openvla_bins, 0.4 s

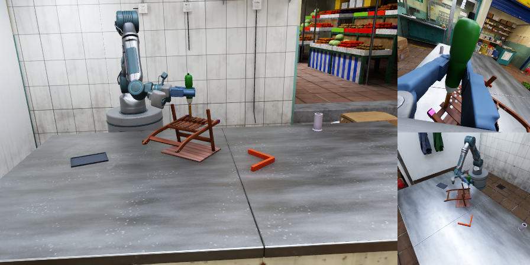R -27 -176 1417, 100 5 -6, -8 33 -94, 25. Base. Camera 534, -3 -95 -32

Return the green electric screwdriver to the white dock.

129 125 127 128 127 131 0 128 128 128
